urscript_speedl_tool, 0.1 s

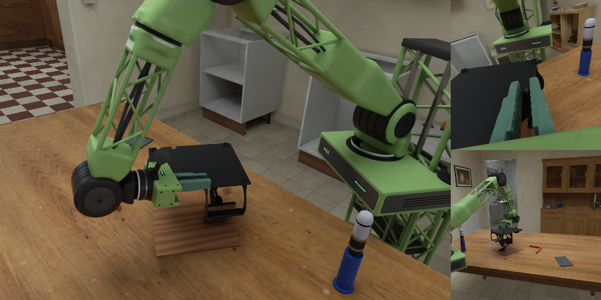R -13 431 633, 89 17 42, 43 -2 -90, 14. Base. Camera 643, 3 48 88, 100 -5 0

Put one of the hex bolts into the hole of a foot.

speedl(in_tool([-0.005, 0.000, 0.001, 0.00, 0.00, 0.00]), a=5)
rq_move(187)
set_base([0.000, 0.000, 0.00])
